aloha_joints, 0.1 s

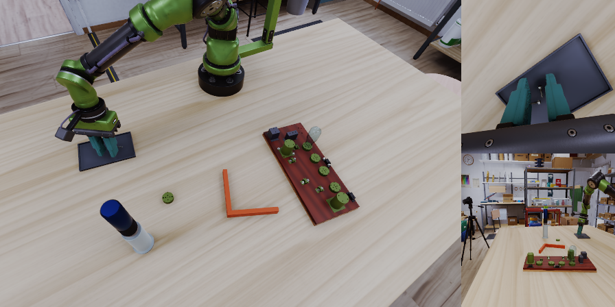R joints 36 51 -55 100 44 64 80, 145 -445 31, 14 -10 -99, -57 -82 0, 24. Camera 622 -380 588, -45 34 -83, 52 85 7
[0.627, 0.885, -0.963, 1.748, 0.763, 1.125, 1.395, 0.25]

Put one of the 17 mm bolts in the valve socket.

[0.627, 0.885, -0.963, 1.748, 0.763, 1.125, 1.395, 0.10]
